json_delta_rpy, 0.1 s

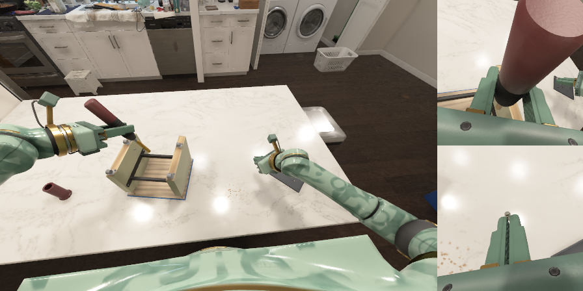R 456 -210 113, 58 25 -77, 46 -89 6, 2. L 455 224 357, 64 -63 -45, -57 -77 27, 29. Base. Camera 117 -7 679, 60 -6 -79, -11 -99 0

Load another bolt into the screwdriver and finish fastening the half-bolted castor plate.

{"right": {"position": {"x": 4.4, "y": 21.3, "z": 8.3}, "rotation": {"roll": 0.1, "pitch": -4.2, "yaw": 5.3}, "grip": 0.00}, "left": {"position": {"x": 3.3, "y": -20.9, "z": 0.3}, "rotation": {"roll": -1.8, "pitch": 0.3, "yaw": 1.2}, "grip": 0.00}}
